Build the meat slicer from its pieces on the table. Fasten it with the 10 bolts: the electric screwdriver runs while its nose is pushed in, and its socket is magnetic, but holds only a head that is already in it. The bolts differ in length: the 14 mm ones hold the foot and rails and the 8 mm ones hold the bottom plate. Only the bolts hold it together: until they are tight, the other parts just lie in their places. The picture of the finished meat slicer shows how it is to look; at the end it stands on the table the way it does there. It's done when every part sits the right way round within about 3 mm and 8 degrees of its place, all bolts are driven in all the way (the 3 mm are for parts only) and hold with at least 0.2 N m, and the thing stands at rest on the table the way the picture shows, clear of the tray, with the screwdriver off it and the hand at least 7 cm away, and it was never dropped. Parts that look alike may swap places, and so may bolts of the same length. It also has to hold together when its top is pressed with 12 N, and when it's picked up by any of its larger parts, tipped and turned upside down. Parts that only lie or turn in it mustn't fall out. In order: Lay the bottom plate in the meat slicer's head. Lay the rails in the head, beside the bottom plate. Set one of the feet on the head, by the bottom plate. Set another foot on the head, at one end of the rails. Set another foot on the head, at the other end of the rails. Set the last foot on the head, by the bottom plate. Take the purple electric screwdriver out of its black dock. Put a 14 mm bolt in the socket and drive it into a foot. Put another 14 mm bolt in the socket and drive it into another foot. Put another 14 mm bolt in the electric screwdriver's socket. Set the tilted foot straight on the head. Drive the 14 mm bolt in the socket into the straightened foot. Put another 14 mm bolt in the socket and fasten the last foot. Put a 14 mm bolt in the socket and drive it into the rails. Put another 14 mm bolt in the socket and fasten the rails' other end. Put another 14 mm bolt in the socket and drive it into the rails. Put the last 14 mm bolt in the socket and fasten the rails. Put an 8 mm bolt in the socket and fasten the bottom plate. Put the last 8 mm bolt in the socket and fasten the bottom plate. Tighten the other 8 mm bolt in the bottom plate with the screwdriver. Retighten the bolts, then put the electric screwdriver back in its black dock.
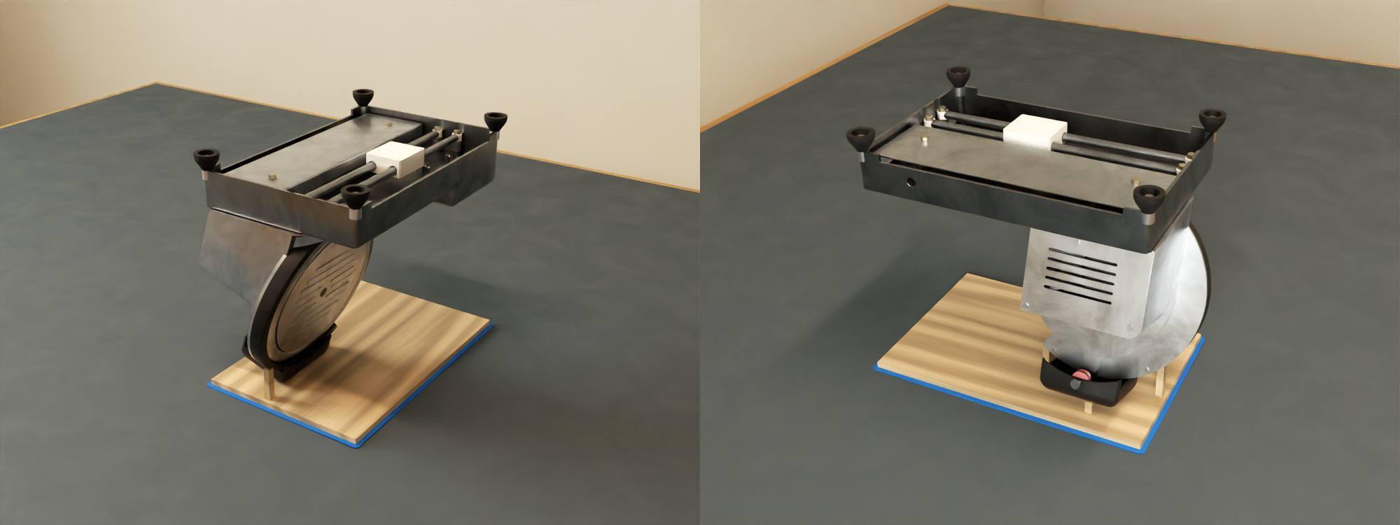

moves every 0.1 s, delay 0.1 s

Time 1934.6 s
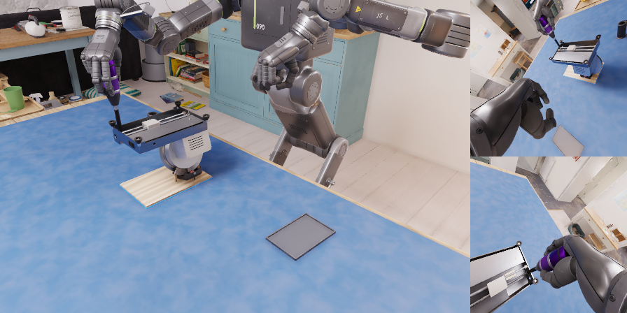C529 R421578480503600497478498403028t514528624i524571625m506570625r490543556l478541551e437566572 L520575463500600499598500517003t518467606i518440608m507457574r490460566l478461559e619544474

R503499503500520501500
R501498503500520500500
R500497503500520500500
R499497503500520500500
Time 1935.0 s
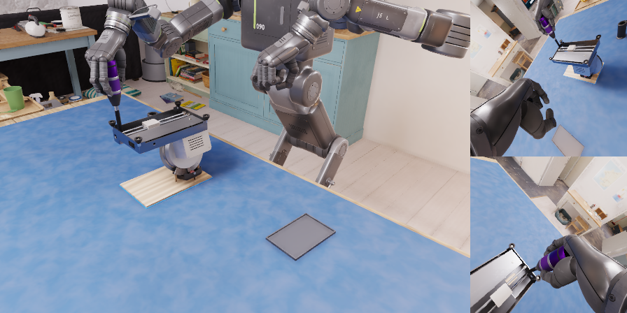C529 R422579480502600497452498412028t514528624i524571625m506571625r490543556l478541551e438569572 L520575462500600499598500517003t518467606i518440608m507457574r490460566l478461559e619544474

R499498502500519500500
R499499501500507500500
R499499500500492500500
R499500501500483500500
